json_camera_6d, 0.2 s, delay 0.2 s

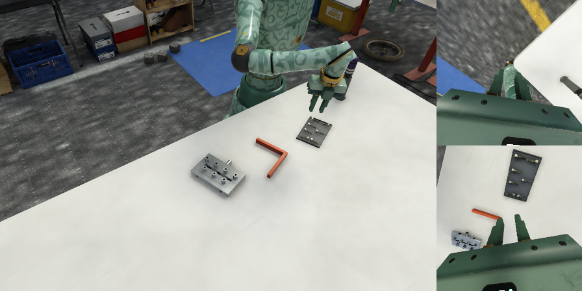R 339 -129 1100, -9 64 76, 99 13 1, 24. L 784 -618 1438, 0 67 74, -41 68 -61, 24. Base. Camera 911, 0 -67 -74
{"right": {"position": [0.339, -0.129, 1.100], "rotation": [0.095, -0.757, 0.646, 0.991, 0.131, 0.006], "gripper": 0.024}, "left": {"position": [0.784, -0.618, 1.438], "rotation": [0.912, 0.306, -0.275, -0.411, 0.677, -0.611], "gripper": 0.024}, "base": [0.000, 0.000, 0.000]}

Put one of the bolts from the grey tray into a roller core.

{"right": {"position": [0.340, -0.123, 1.112], "rotation": [0.373, -0.692, 0.618, 0.915, 0.386, -0.120], "gripper": 0.024}, "left": {"position": [0.784, -0.618, 1.438], "rotation": [0.912, 0.306, -0.274, -0.411, 0.677, -0.611], "gripper": 0.024}, "base": [0.000, 0.000, 0.000]}
